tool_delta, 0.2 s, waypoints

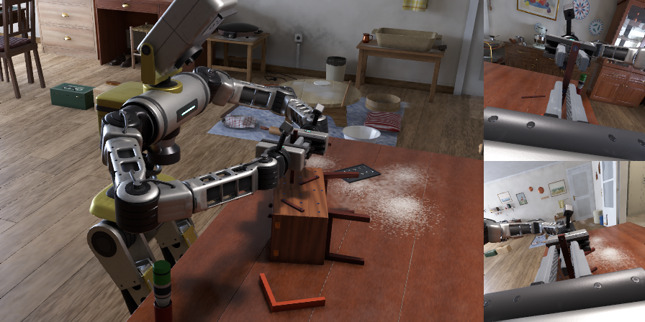R 139 530 1293, 38 1 93, 93 0 -38, 23. L 148 574 1311, -38 1 -93, -93 0 38, 9. Base. Camera 885, 1 41 91, 100 -2 0

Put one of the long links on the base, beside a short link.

R501500491 L500500500500500500491 B500500500
